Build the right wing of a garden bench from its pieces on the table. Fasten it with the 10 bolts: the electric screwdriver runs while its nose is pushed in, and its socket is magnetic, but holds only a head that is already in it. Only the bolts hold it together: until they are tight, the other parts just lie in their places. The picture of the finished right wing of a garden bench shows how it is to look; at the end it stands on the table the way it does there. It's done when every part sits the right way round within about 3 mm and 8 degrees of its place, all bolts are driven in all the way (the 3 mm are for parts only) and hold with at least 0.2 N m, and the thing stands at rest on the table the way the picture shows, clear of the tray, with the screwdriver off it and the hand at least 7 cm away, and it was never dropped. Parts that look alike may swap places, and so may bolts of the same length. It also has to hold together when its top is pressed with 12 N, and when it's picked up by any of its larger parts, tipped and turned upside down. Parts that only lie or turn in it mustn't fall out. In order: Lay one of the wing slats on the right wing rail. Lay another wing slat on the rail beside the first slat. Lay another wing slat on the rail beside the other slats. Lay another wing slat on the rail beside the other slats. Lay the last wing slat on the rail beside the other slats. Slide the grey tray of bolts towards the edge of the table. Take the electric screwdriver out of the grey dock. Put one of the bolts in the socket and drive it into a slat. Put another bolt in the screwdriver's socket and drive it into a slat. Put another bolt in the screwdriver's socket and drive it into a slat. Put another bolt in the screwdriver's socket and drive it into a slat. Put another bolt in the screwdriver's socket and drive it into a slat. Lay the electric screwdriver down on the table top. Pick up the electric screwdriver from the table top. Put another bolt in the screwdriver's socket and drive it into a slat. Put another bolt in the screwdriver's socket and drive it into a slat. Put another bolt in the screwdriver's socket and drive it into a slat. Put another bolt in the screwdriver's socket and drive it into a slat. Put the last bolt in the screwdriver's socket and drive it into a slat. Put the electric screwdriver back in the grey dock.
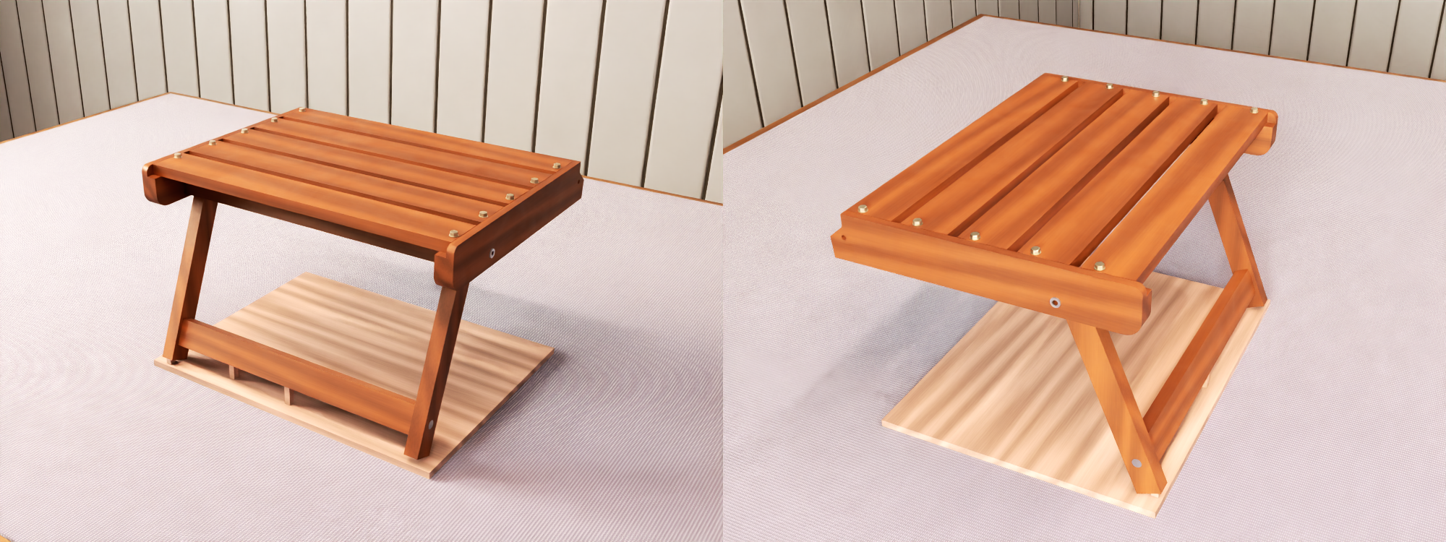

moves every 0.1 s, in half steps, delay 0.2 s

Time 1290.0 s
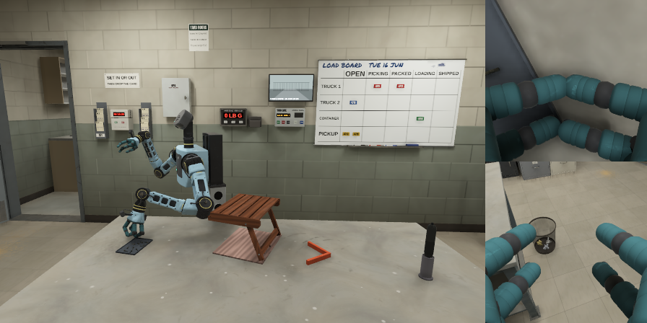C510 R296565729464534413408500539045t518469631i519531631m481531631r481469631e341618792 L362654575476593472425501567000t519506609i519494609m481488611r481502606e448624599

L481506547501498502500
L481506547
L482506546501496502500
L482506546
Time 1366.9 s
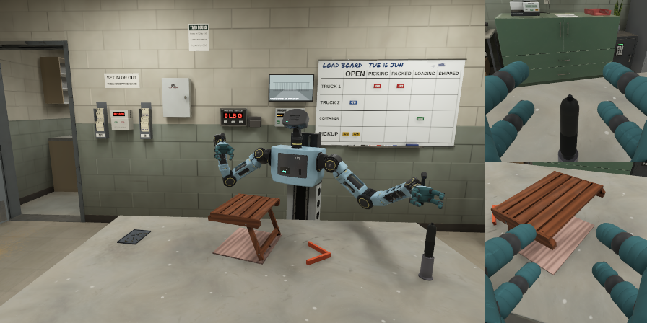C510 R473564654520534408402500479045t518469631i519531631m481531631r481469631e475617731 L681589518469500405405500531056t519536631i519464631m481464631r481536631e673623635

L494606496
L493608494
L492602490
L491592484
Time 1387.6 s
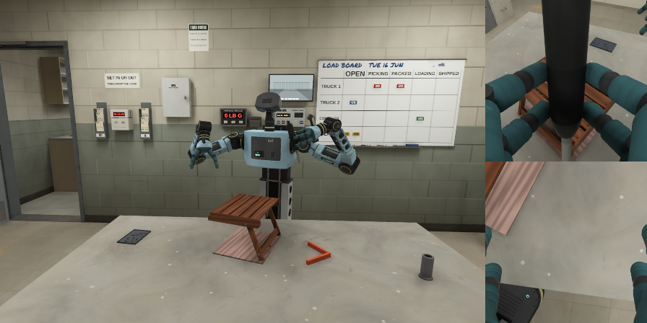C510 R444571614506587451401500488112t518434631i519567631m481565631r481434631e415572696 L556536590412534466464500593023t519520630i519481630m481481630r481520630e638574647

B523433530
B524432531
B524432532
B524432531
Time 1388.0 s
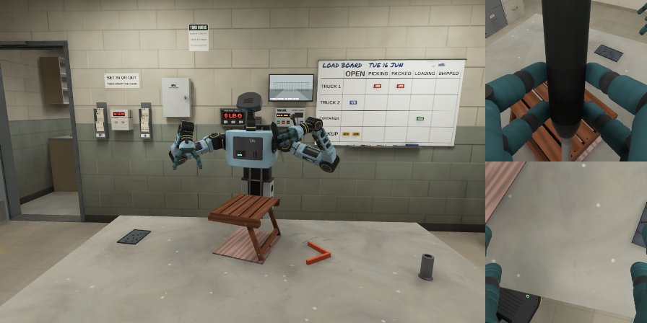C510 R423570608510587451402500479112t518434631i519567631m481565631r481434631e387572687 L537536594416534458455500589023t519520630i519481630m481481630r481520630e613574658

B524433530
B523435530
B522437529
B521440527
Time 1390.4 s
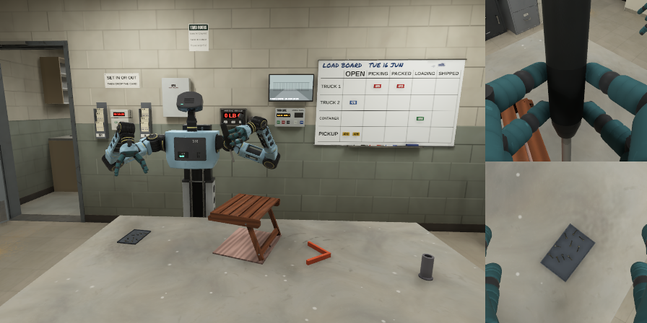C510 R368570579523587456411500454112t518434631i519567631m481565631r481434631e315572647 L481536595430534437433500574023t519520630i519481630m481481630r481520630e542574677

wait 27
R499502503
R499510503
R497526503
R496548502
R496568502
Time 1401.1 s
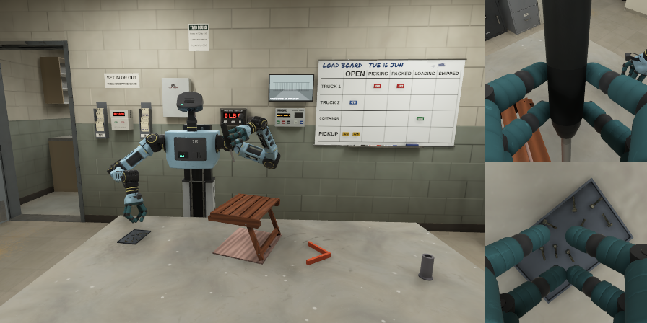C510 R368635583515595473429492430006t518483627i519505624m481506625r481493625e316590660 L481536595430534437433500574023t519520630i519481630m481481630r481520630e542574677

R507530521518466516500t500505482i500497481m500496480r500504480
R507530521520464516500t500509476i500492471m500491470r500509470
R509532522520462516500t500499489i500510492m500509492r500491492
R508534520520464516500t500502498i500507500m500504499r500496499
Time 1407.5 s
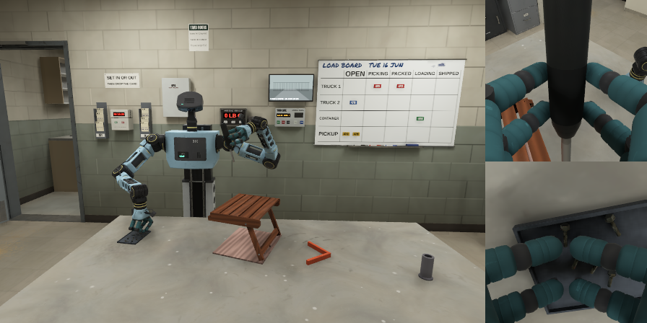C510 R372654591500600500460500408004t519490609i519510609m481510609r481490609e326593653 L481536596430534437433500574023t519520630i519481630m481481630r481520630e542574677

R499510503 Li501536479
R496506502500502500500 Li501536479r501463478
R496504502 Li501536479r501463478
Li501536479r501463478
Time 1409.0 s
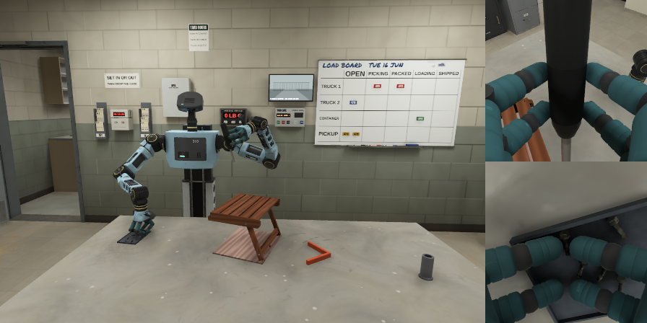C510 R372656591500600500454500411003t519491609i519510609m481510609r481491609e327594653 L482536596430534437433500574023t519520630i519481630m481481630r481520630e542574677

Rt500501498i500497497m500497497r500503497 Li501536479m501537477r501463478
Rt500502498i500496497m500496497r500504497 Li501536479m501537477r501463478
Rt500502499i500497499 Li501536479m501537477r501463478
Li501536479m501537477r501463478
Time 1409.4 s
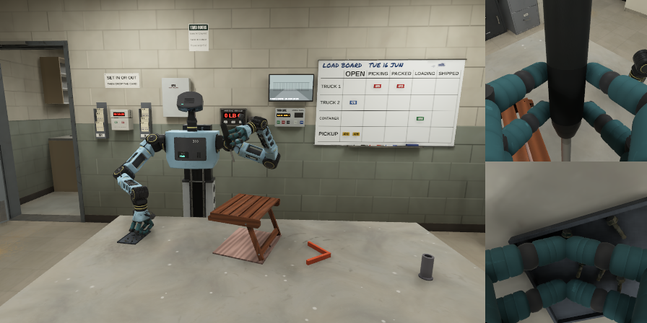C510 R372657591500600500454500411000t519495608i519505607m481506608r481494608e327594653 L481536595430534437433500574023t519520630i519481630m481481630r481520630e542574677

Li501536479m501537477r501463478
R499502503 Li501536479m501537477r501463478
Li501536479m501537477r501463478
Li501536479m501537477r501463478
R499500503 Li501536479m501537477r501463478
R499498503 Li501536479m501537477r501463478
R499496503 Li501536479m501537477r501463478
R499494503 Li501536479m501537477r501463478
R499490503t500502499m500496498r500504498 Li501536479m501537477r501463478
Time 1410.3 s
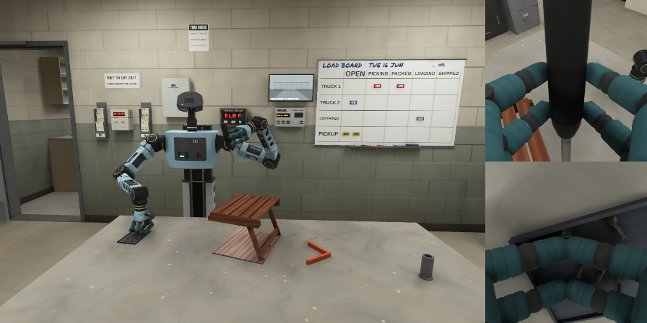C510 R372656591500600500454500411000t519495608i519505608m481506608r481494608e327594653 L481536595430534437433500574023t519520630i519481630m481481630r481520630e542574677

R498488501t500502498i500496497m500495497r500505497 Li501536479m501537477r501463478
R498488501t500503498m500494497r500506497 Li501536479m501537477r501463478
Ri500495497m500494496r500506496 Li501536479m501537477r501463478
Rt500504497i500494496m500493495r500507495 Li501536479m501537477r501463478
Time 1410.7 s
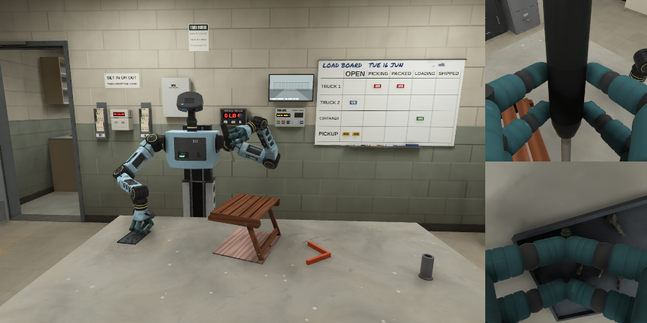C510 R372655591500600500454500411000t519495608i519505608m481506608r481494608e327594653 L481536596430534437433500574023t519520630i519481630m481481630r481520630e542574677

Li501536479m501537477r501463478
R499498503 Li501536479m501537477r501463478
Li501536479m501537477r501463478
Li501536479m501537477r501463478
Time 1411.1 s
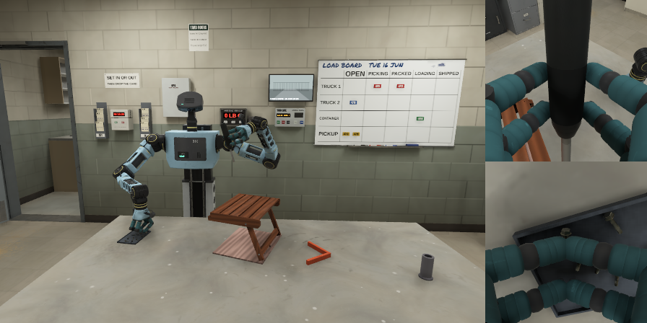C510 R372654591500600500454500411000t519495608i519505608m481506608r481495608e327594653 L481536595430534437433500574023t519520630i519481630m481481630r481520630e542574677

Li501536479m501537477r501463478
Li501536479m501537477r501463478
Li501536479m501537477r501463478
Li501536479m501537477r501463478
Li501536479m501537477r501463478
Li501536479m501537477r501463478
Li501536479m501537477r501463478
Li501536479m501537477r501463478
Li501536479m501537477r501463478
Li501536479m501537477r501463478
Li501536479m501537477r501463478
Li501536479m501537477r501463478
Li501536479m501537477r501463478
Li501536479m501537477r501463478
Li501536479m501537477r501463478
Li501536479m501537477r501463478
Li501536479m501537477r501463478
Li501536479m501537477r501463478
Li501536479m501537477r501463478
Li501536479m501537477r501463478
Li501536479m501537477r501463478
Li501536479m501537477r501463478
Li501536479m501537477r501463478
Li501536479m501537477r501463478
Li501536479m501537477r501463478
Li501536479m501537477r501463478
Li501536479m501537477r501463478
R498496501 L494502502501500502500i501536479m501537477r501463478
R499490503 L489508500503498503500i501536479m501537477r501463478
R499480503 L476522495509498505500i501536479m501537477r501463478
R497472503e490488496 L462536488514496507500i501536479m501537477r501463478
R496464506499506498500 L447554483522494510500i501536479m501537477r501463478
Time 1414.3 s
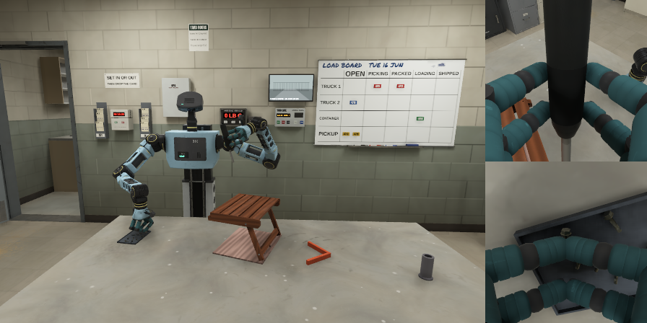C510 R372653591500600500454500411000t519495608i519505608m481506608r481495608e326593653 L480538595430534438433497574023t519520630i519481630m481481630r481520630e542574677

R496462510500512500500 L434568478525492513500i501536479m501537477r501463478
R495462515500522500500 L425576475528492516500i501536479m501537477r501463478
R494468522500530500500 L420580475531492517500i501536479m501537477r501463478
R494476528502538499500 L420584475531492517500i501536479m501537477r501463478e512432482
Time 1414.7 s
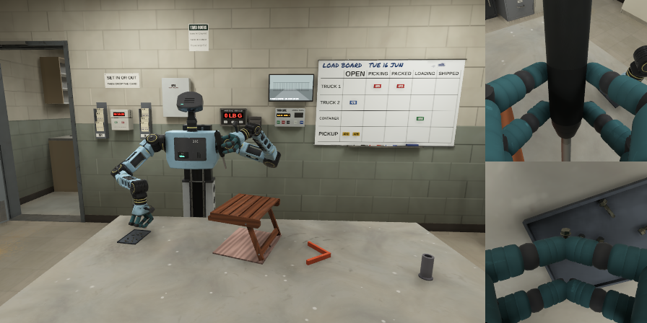C510 R372647592500600499449500414000t519495608i519505608m481506608r481495608e324592653 L470549591430538440431482570023t519520630i519481630m481481630r481520630e543571677

R492482532502542499500 L426586473531490517500i501536479m501537477r501463478e495482461
R492484534502544499500 L428586472531490517500i501536479m501537477r501463478
R492484534500546500500 L423584471531490517500i501536479m501537477r501463478
R494486528500544500500 L419586473533490517500i501536479m501537477r501463478
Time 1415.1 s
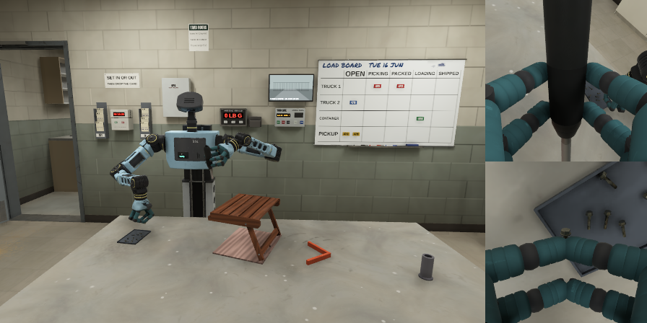C510 R370643597500600500430500429000t519495608i519505608m481506608r481495608e321592656 L457564585428541444430463561023t519520630i519481630m481481630r481520630e543567672

R495486524500540500500 L418584474532490515500i501536479m501537477r501463478
R498490516502534499500 L419584473532488515500i501536479m501537477r501463478
R501492508502526499500 L419584473531488513500i501536479m501537477r501463478
R503494501500518500500 L421584472531488513500i501536479m501537477r501463478
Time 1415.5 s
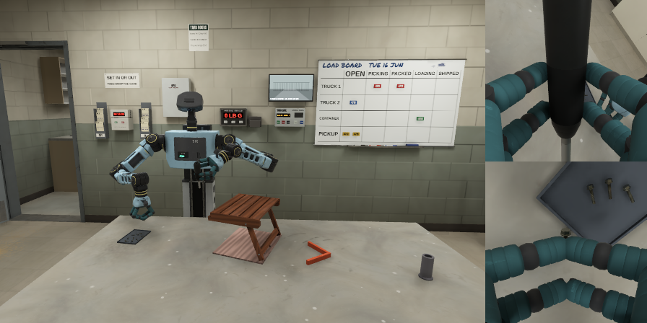C510 R370641601500600500415500448000t519495608i519505608m481506608r481495608e319593659 L443579580427545448432445548022t519520630i519481630m481481630r481520630e534580661

R503496497500510500500 L421582472532488515500i501536479m501537477r501463478
R503498497 L420582470532488515500i501536479m501537477r501463478
L420582470531488513500i501536479m501537477r501463478
L420584470533486512500i501536479m501537477r501463478
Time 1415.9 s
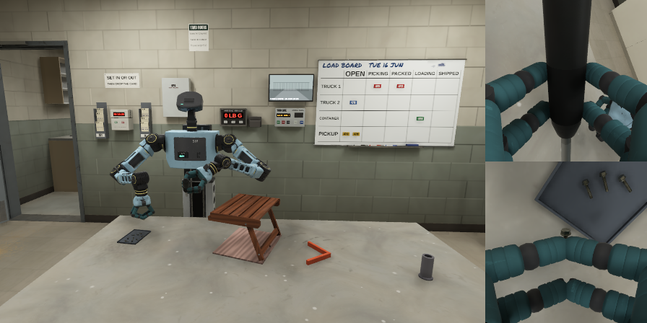C510 R370640600500600500411500455000t519495608i519505608m481506608r481495608e320594659 L430593574427548452434432532022t519520630i519481630m481481630r481520630e522590653

L421584472533486512500i501536479r501463478
R501498502 L421584472532484510500i501536479r501463478
L421584472532484510500i501536479r501463478
L421586472532484510500i501536479r501463478
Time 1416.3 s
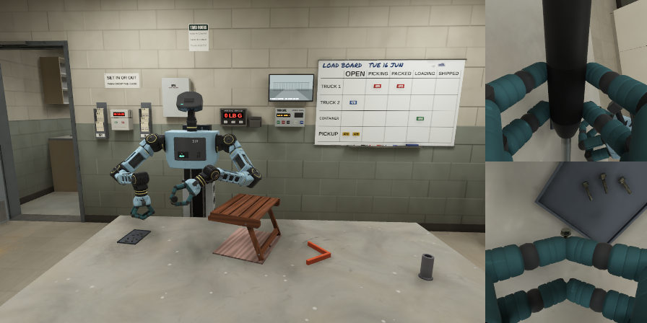C510 R370640600500600500411500455000t519495608i519505608m481506608r481495608e320594659 L416608568426552456438422512022t519520630i519481630m481481630r481520630e508597648

L422586474531486511500i501536479r501463478
L425582475531486511500i501536479r501463478
L426578479530486509500i501536479r501463478e415504479
L433570489527486508500i501536479r501463478
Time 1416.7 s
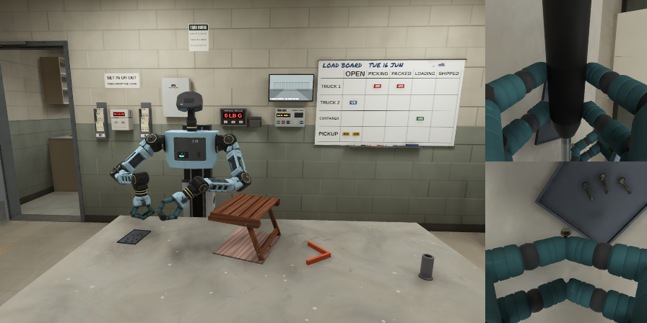C510 R370640600501600500411500455000t519495608i519505608m481506608r481495608e320594659 L403624563426555461443418492022t519520630i519481630m481481630r481520630e493601644

L442560500522488506500i501536479r501463478
L454544510513492505500i501536479m501537477r501463478
L467530520508496503500i501536479m501537477r501463478
L480516524i501536479m501537477r501463478
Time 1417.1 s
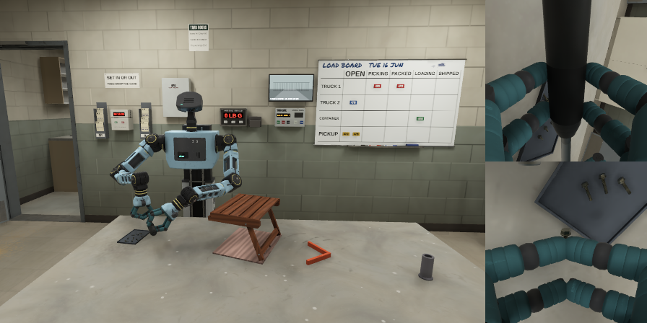C510 R370640600501600500411501455000t519495608i519505608m481506608r481495608e320594659 L392635562426557464448418477022t519520630i519481630m481481630r481520630e481601642

L490508522i501536479m501537477r501463478
L495502515i501536479m501537477r501463478
Li501536479m501537477r501463478
Li501536479m501537477r501463478
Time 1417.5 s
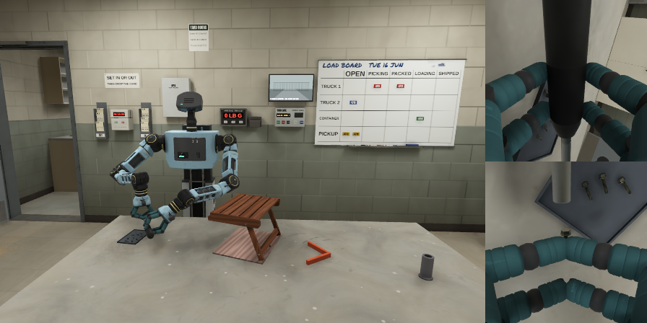C510 R370640600501600500411501455000t519495608i519505608m481506608r481495608e320594659 L389638565426557464449418475022t519520630i519481630m481481630r481520630e480603644

Li501536479m501537477r501463478
Li501536479m501537477r501463478
Li501536479m501537477r501463478
Li501536479m501537477r501463478
Li501536479m501537477r501463478
Li501536479m501537477r501463478
Li501536479m501537477r501463478
Li501536479m501537477r501463478
Li501536479m501537477r501463478
Li501536479m501537477r501463478
Li501536479m501537477r501463478
Li501536479m501537477r501463478
Lt500478490i501536479m501537477r501463478
Li501536479m501537477r501463478
Li501536479m501537477r501463478
Lt500478491i501536479m501537477r501463478
Li501536479m501537477r501463478
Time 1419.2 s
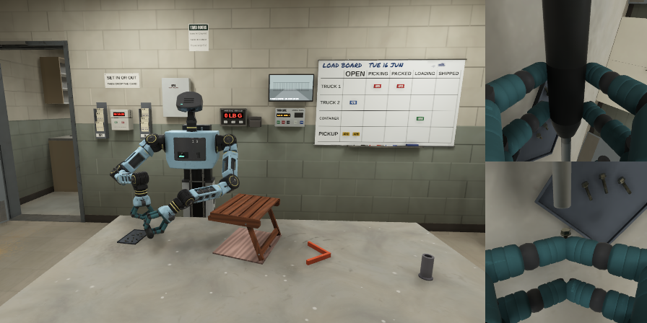C510 R370640600501600500411501455000t519495608i519505608m481506608r481495608e320594659 L389638565426557464449418475022t519520630i519481630m481481630r481520630e480603644

Li501536479m501537477r501463478
Li501536479m501537477r501463478
Li501536479m501537477r501463478
Li501536479m501537477r501463478
Li501536479m501537477r501463478
Li501536479m501537477r501463478
Li501536479m501537477r501463478
Li501536479m501537477r501463478
Li501536479m501537477r501463478
Ri500493495m500492494r500508494 Li501536479m501537477r501463478
R502500499t500505496i500492494 Li501536479m501537477r501463478
R504500498m500491493r500509493 Li501536479m501537477r501463478
R507500495 Li501536479m501537477r501463478
R508498492 Li501536479m501537477r501463478
R509498490 Li501536479m501537477r501463478
R509498490 Li501536479m501537477r501463478
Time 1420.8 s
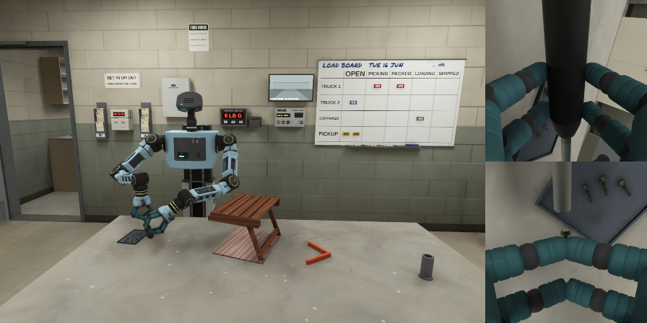C510 R371640599501600500411501455000t519495608i519505608m481506608r481495608e321594658 L389638565426557464449418475022t519520630i519481630m481481630r481520630e480603644

R508498492 Li501536479m501537477r501463478
R506498493 Li501536479m501537477r501463478
R505500496 Li501536479m501537477r501463478
R505500496 Li501536479m501537477r501463478
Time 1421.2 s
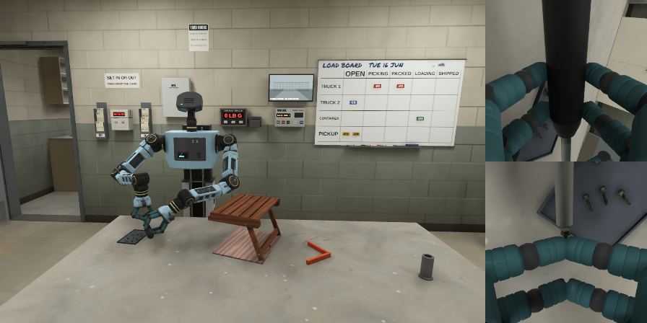C510 R372640597501600500411501455000t519495608i519505608m481506608r481495608e323594656 L389638565426557464449418475022t519520630i519481630m481481630r481520630e480603644

Li501536479m501537477r501463478
R505498496 Li501536479m501537477r501463478
R505496496 Li501536479m501537477r501463478
R504496494 L500498504i501536479m501537477r501463478
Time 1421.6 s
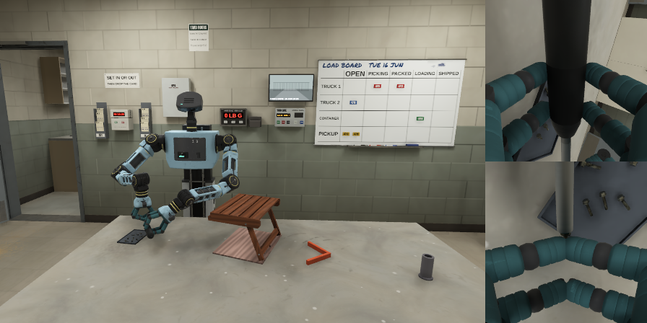C510 R372641597501600500411501455000t519495608i519505608m481506608r481495608e324594656 L389638565426557464449418475022t519520630i519481630m481481630r481520630e480603644

R504498494 Li501536479m501537477r501463478
R506498493 Li501536479m501537477r501463478
R506498493 L500498504500500500500i501536479m501537477r501463478
R506496493 Li501536479m501537477r501463478
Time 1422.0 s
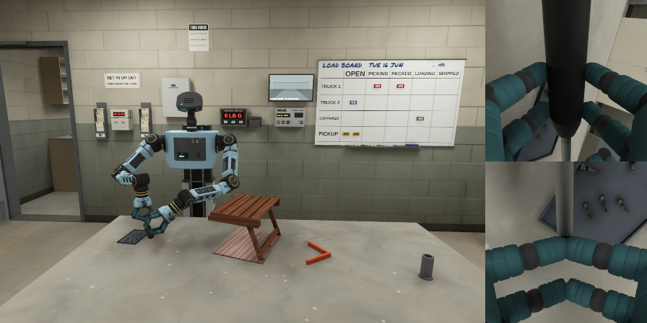C510 R373641596501600500411501455000t519495608i519505608m481506608r481495608e324594655 L389638565426557464449418475022t519520630i519481630m481481630r481520630e480603644

R506496493 Li501536479m501537477r501463478
Li501536479m501537477r501463478
L497496508i501536479m501537477r501463478
Li501536479m501537477r501463478
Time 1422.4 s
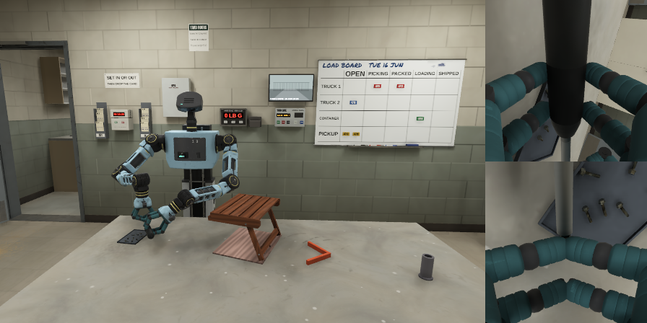C510 R373640595501600500411501455000t519495608i519505608m481506608r481495608e325594654 L389638565426557464448418475022t519519630i519481630m481481630r481520630e480603643

Li501536479m501537477r501463478
Li501536479m501537477r501463478
Li501536479m501537477r501463478
Li501536479m501537477r501463478
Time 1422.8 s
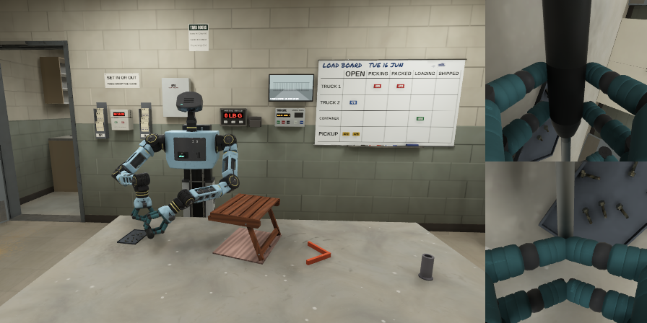C510 R373640595501600500411501455000t519495608i519504608m481506608r481495608e325594654 L389638565426557464448418475022t519520630i519481630m481481630r481520630e480603643

Li501536479m501537477r501463478
Li501536479m501537477r501463478
Li501536479m501537477r501463478
Li501536479m501537477r501463478
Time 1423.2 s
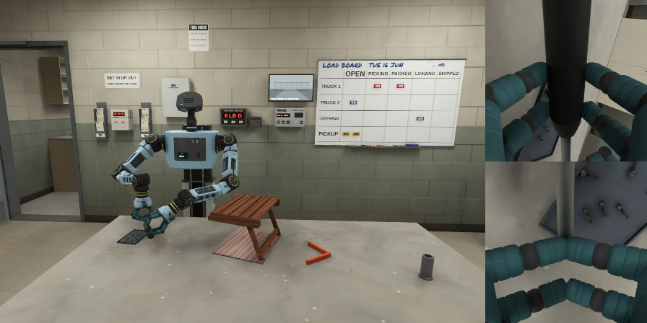C510 R373640595501600500411501455000t519495608i519504608m481506608r481495608e325594654 L389638565426557464448418475022t519520630i519481630m481481630r481520630e480603643

Li501536479m501537477r501463478
Li501536479m501537477r501463478
Li501536479m501537477r501463478
Li501536479m501537477r501463478
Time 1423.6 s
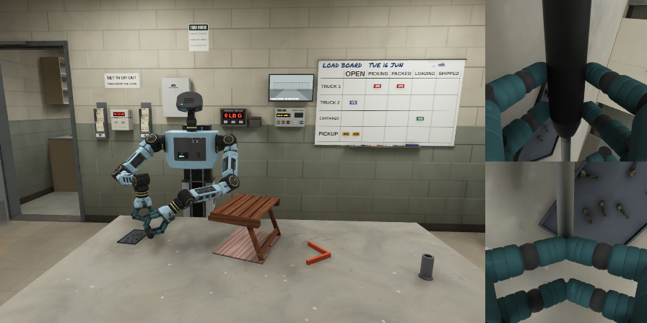C510 R373640595501600500411501455000t519495608i519504608m481506608r481495608e325594654 L389638565426557464448418475022t519520630i519481630m481481630r481520630e480603643

Li501536479m501537477r501463478
Li501536479m501537477r501463478
Li501536479m501537477r501463478
Li501536479m501537477r501463478
